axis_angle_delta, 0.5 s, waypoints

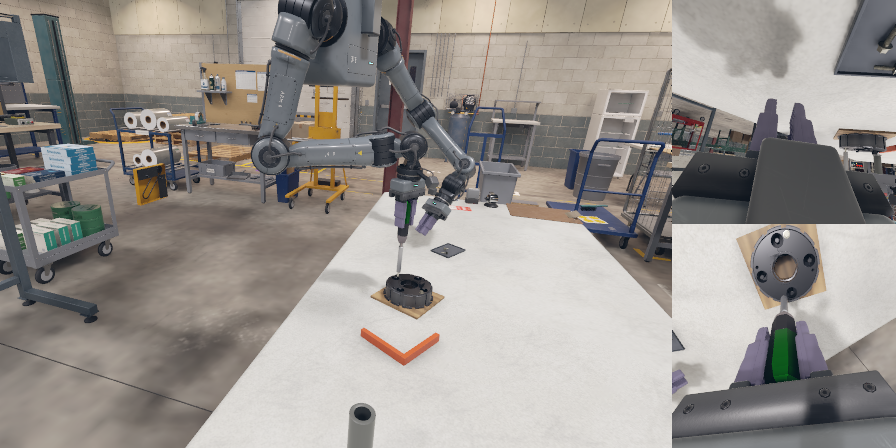R 290 -127 215, 0 1 -100, -41 -91 -1, 28. L 271 234 66, -37 -48 -79, 80 -60 0, 18. Base. Camera 525 -1080 549, -40 85 -34, 90 43 4

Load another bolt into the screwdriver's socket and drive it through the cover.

right position: 0.1 0.0 -0.6; rotation: -0.84 0.54 0.02 0.2; gripper: 0.0
left position: 0.0 0.0 0.0
base: 0.0 0.0 0.0
